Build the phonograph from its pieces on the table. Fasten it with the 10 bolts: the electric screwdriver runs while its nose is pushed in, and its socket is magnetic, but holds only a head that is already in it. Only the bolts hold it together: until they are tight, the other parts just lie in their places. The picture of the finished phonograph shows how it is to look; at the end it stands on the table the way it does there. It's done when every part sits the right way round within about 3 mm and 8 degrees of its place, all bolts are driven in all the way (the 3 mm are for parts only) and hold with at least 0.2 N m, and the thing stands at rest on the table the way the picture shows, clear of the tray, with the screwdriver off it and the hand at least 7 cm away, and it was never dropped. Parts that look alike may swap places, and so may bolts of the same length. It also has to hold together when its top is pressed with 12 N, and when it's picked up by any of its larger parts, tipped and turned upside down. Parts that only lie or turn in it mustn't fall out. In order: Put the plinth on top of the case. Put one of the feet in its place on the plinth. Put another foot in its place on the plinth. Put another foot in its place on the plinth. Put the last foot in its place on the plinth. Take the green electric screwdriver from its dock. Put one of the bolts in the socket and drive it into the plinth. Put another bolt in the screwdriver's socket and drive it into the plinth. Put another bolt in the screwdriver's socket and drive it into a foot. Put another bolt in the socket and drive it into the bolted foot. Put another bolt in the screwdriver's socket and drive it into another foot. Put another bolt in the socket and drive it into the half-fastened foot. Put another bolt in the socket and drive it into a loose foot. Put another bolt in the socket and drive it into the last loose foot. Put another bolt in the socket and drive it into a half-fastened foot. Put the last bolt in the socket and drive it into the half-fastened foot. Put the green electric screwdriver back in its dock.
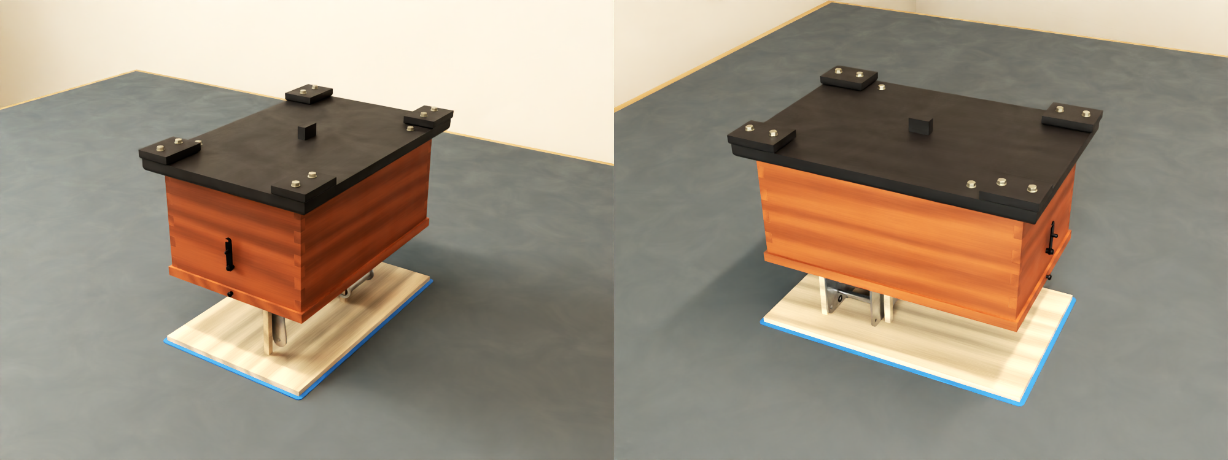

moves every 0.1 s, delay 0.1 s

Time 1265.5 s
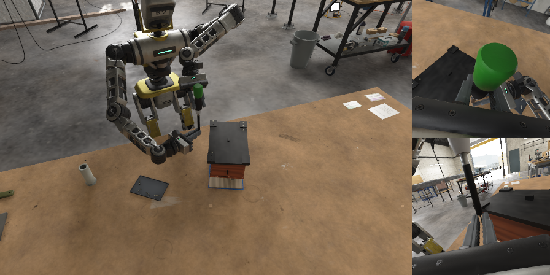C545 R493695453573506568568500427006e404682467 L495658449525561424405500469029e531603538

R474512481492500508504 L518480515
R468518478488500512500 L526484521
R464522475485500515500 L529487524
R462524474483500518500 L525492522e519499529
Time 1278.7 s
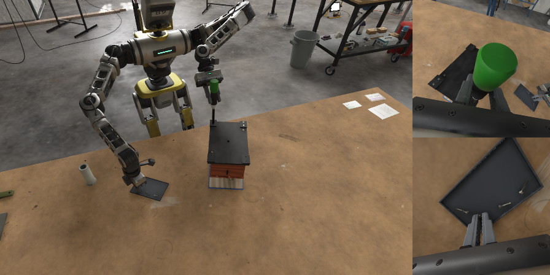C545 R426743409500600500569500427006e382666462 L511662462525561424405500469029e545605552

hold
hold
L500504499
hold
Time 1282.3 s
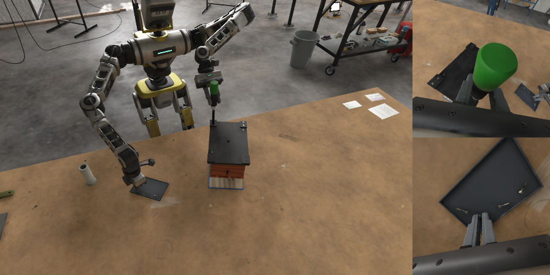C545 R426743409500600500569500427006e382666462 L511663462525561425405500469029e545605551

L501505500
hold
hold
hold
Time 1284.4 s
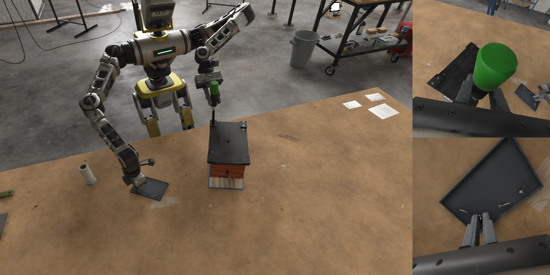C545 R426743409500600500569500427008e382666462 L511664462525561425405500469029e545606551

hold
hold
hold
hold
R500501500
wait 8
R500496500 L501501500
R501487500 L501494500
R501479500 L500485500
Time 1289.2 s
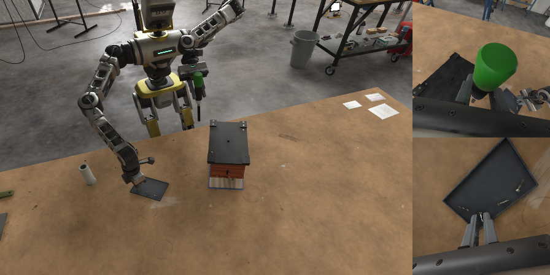C545 R426741409500600500567500426010e381665462 L495647450525561425405500469029e530598542

R500504500
hold
R500500500500500500503
hold
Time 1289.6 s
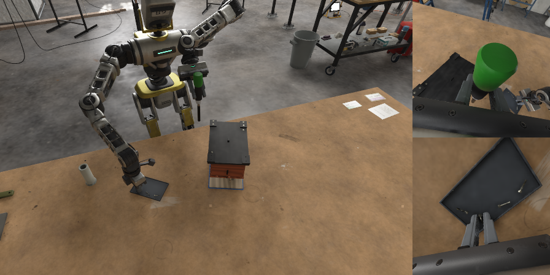C545 R426742409500600500567500426010e381666462 L495647450525561425405500469029e530598542

hold
R500500500500500500496
hold
hold
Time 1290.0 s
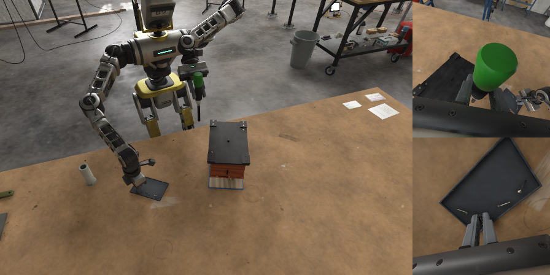C545 R426742409500600500567500426008e382666462 L495647450525561425405500469029e530598542

hold
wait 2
R500499502500500500503
R501499504500500500503
R500499503500500500497
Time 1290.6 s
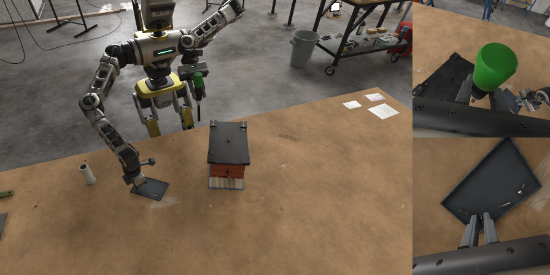C545 R426742409500600500567500426011e381666462 L495647450525561425405500469029e530598542

hold
R500500500500500500503
hold
R499500499
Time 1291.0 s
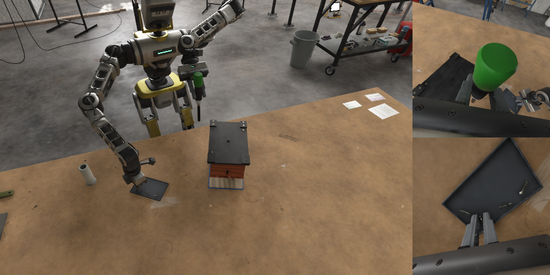C545 R426742410500600500567500426010e381666462 L495647450525561425405500469029e530598542

R497501497
R496502497
R498503498
R499502499
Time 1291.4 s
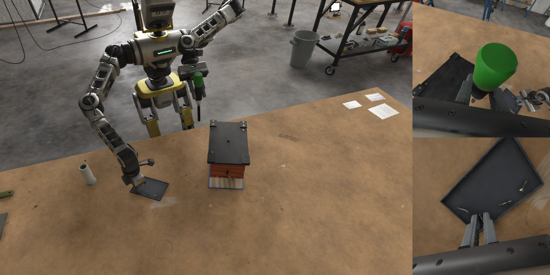C545 R425743409500600500567500426010e381666462 L495647450525561425405500469029e530598542

hold
R500501500500500500497
hold
R500501500500500500497
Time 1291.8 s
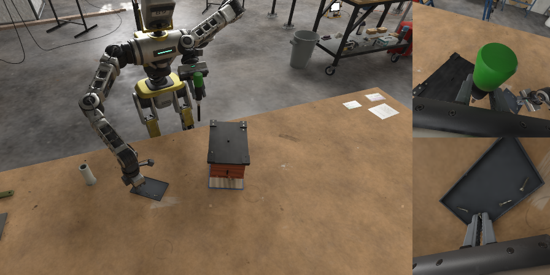C545 R425743409500600500567500426006e381666462 L495647450525561425405500469029e530598542

hold
hold
R500501500500500500505
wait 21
R500501500500500500514
R500501500500500500503
hold
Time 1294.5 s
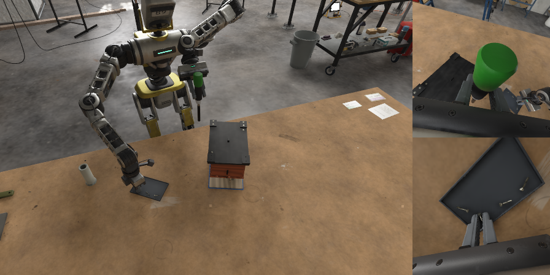C545 R425743409500600500567500426020e381666462 L495647450525561425405500469029e530598542

R500501500500500500495
R500501500
R500501500500500500496
hold
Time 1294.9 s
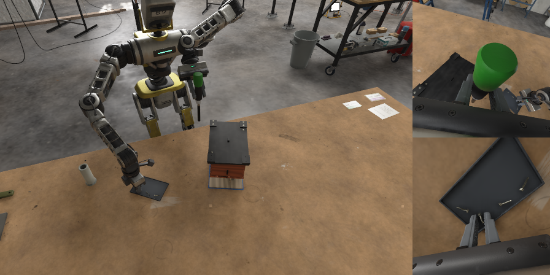C545 R425743409500600500567500426013e381666462 L495647450525561425405500469029e530598542

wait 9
R500500500
R500493500
R500483500
R500476500
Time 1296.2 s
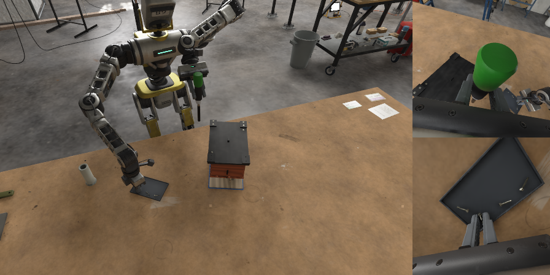C545 R425742409500600500567500426008e381666462 L495647450525561425405500469029e530598542

R500475500
R500490500
R500508500
R500512501
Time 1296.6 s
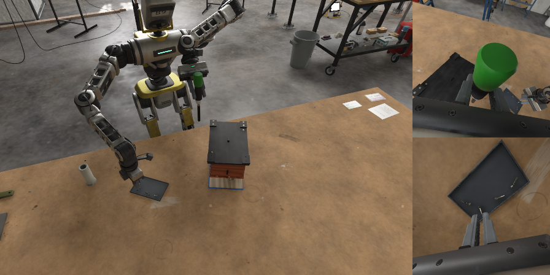C545 R425734409500600500567500426008e378662461 L495646450525561425405500469029e530598542

hold
hold
R500501500
hold
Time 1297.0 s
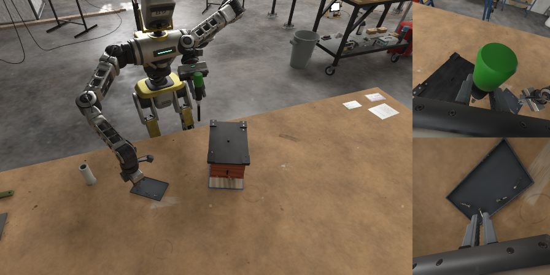C545 R425737409500600500567500426008e379664461 L495647450525561425405500469029e530598542

R500500500
hold
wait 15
R501505501500497500500
R502511502500493500500
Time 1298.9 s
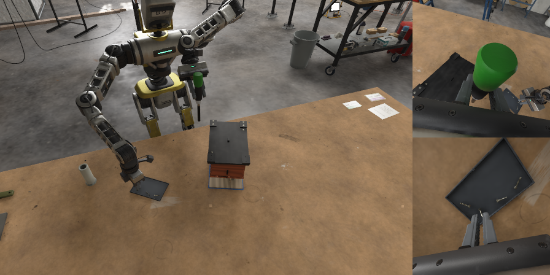C545 R425737409500600500567500426008e379664461 L495647450525561425405500469029e530598542

R501513502500494500500
R500511500500497500500
R500507499
hold
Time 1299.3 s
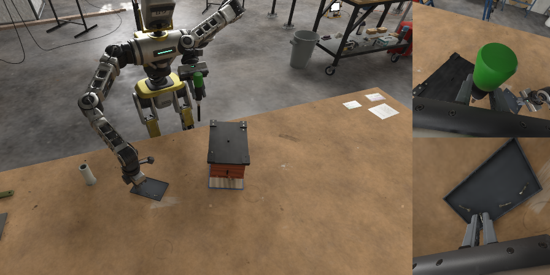C545 R426742409500600500573500431008e381666462 L495647450525561425405500469029e530598542

hold
R500500500500500500503
R500500500500500500503
R500500501500500500497
